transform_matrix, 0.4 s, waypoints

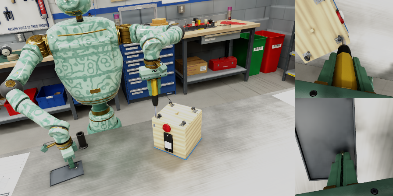R 485 -169 15, 0 0 -100, -96 -28 0, 2. L 494 265 317, -1 0 -100, 0 -100 0, 28. Base. Camera 1318 51 730, -87 19 -46, 26 96 -9
right matrix: 0.276 -0.961 -0.001 0.485 -0.961 -0.276 0.002 -0.169 -0.002 0.001 -1.000 0.015; gripper: 0.002
left matrix: 1.000 0.005 -0.008 0.494 0.005 -1.000 -0.005 0.265 -0.008 0.005 -1.000 0.317; gripper: 0.028
base: 0.000 0.000 0.000

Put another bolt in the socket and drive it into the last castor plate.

right matrix: 0.389 -0.921 0.018 0.484 -0.920 -0.387 0.070 -0.155 -0.057 -0.044 -0.997 0.035; gripper: 0.000
left matrix: 1.000 0.004 -0.010 0.493 0.004 -1.000 -0.005 0.266 -0.010 0.005 -1.000 0.319; gripper: 0.000
